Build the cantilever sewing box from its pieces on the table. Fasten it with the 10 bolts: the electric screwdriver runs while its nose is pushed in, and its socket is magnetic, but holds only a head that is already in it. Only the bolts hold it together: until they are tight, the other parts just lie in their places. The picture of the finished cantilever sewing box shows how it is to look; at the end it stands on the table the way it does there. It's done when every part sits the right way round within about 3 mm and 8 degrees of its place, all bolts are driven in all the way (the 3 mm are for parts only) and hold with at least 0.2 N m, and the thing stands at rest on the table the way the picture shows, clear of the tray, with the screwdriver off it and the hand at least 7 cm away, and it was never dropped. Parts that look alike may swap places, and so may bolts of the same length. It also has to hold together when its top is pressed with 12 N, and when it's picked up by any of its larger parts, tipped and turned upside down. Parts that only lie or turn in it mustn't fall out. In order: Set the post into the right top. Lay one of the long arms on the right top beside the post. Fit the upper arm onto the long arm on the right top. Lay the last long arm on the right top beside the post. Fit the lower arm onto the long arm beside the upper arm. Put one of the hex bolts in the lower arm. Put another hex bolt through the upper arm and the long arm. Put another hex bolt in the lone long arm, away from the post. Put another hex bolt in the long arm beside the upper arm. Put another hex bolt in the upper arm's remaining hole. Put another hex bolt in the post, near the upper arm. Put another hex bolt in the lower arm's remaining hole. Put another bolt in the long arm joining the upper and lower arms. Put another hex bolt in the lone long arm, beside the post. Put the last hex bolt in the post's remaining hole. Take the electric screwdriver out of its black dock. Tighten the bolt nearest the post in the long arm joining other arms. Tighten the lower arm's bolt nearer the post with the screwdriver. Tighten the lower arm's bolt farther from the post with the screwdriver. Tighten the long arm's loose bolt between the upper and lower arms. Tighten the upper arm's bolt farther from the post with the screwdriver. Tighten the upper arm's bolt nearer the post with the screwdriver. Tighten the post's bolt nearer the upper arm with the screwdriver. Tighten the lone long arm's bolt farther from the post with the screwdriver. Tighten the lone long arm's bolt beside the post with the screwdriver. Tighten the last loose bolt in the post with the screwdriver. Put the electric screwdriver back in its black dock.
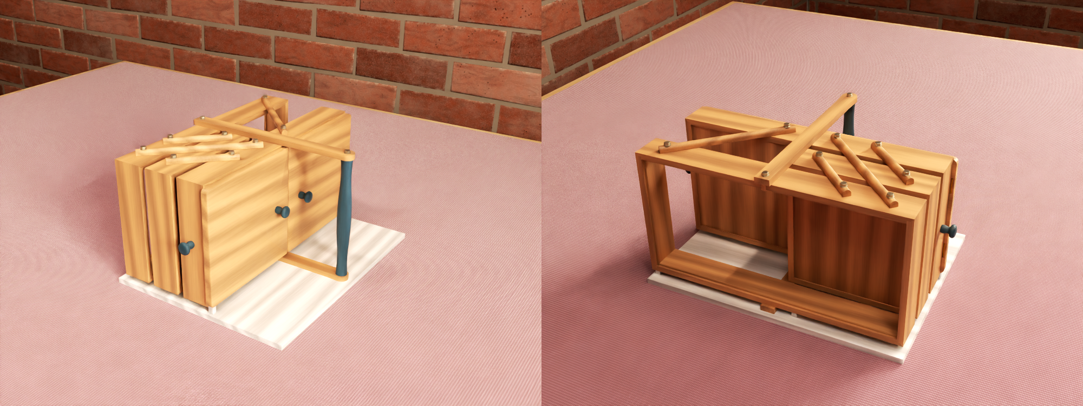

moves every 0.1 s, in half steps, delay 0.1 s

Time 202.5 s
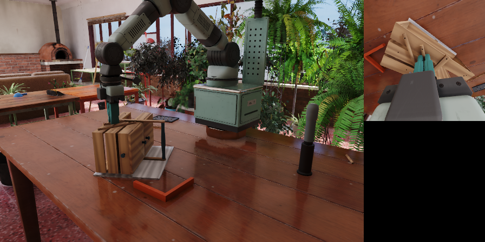C515 R441560469498600502440497580007e494454509

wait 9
R500502500
hold
R502504500
R502504500
R502506500
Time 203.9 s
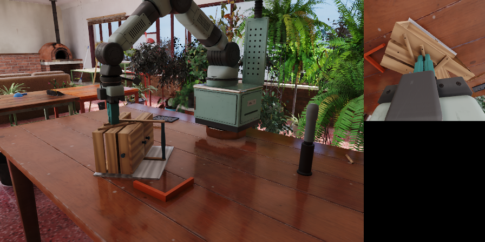C515 R441560469498600502440497580007e494454509

R500504500
hold
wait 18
R500500500502500500514
R500500500502500500510
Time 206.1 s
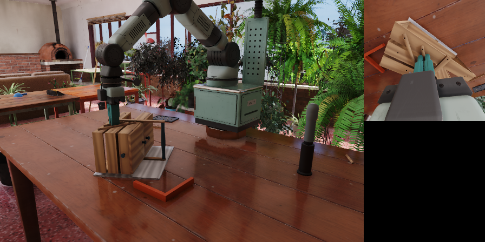C515 R441561469498600502440497580007e494455509

hold
hold
hold
hold
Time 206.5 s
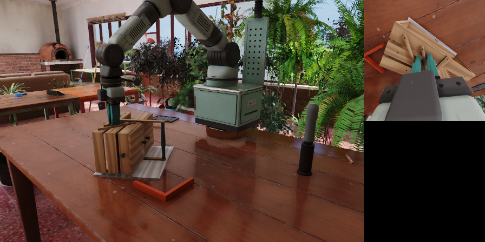C515 R441561469498600503440496580017e494455508

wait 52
R500496500
R500486500
R500468502
R499444504
R500430514498504500500
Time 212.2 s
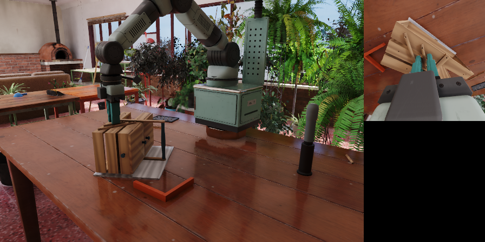C515 R441558469498600503440496580017e494453509

R500430535498508500500
R502442561500514500500
R504464586500518500500
R505486604500522500500
